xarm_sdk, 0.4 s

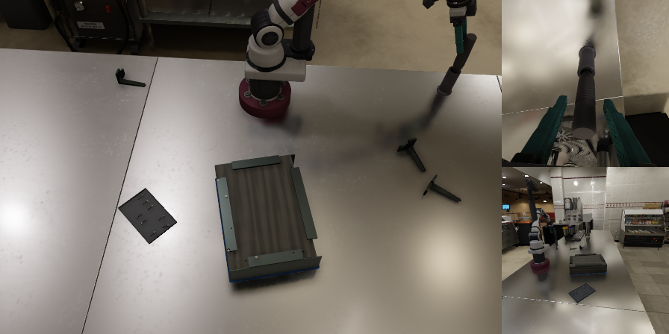R -90 581 199, 14 38 -91, -94 34 0, 52. Camera 981 36 1108, -54 -5 -84, -8 100 0
arm.set_servo_cartesian([-90.4, 580.6, 199.1, 179.9, 24.1, -109.9])
arm.set_gripper_position(550)

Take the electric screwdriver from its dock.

arm.set_servo_cartesian([-84.8, 602.7, 157.5, 179.0, 26.1, -108.1])
